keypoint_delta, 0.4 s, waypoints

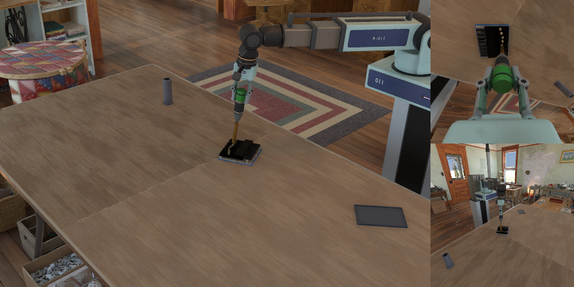R 83 819 1725, -13 99 5, -93 -13 33, 35. Base. Camera 1040, 0 50 86, 100 1 0

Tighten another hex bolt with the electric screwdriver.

R508500495480499508507501498
